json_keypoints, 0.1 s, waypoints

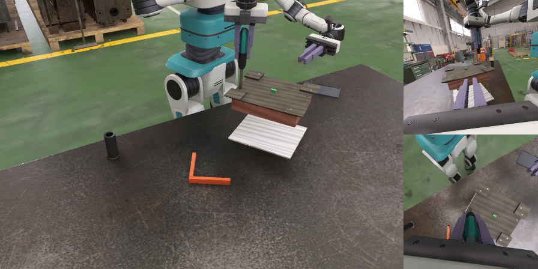R 375 -224 316, -5 6 -100, 82 57 0, 27. L 448 70 223, -1 -99 -14, -100 1 0, 13. Base. Camera 1045 -1125 802, -56 58 -59, 72 69 0
{"right": {"points": [380.4, -231.4, 435.2, 355.7, -237.4, 315.6, 394.0, -210.5, 315.5]}, "left": {"points": [448.5, 189.2, 238.9, 431.5, 70.4, 222.5, 464.2, 70.3, 222.5]}, "base": [0.0, 0.0, 0.000]}

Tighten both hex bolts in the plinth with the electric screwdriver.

{"right": {"points": [380.2, -231.8, 433.6, 366.5, -228.9, 314.0, 383.9, -219.0, 314.0]}, "left": {"points": [448.7, 188.7, 238.3, 431.6, 70.0, 221.9, 464.2, 69.8, 221.9]}, "base": [0.0, -0.1, 0.000]}
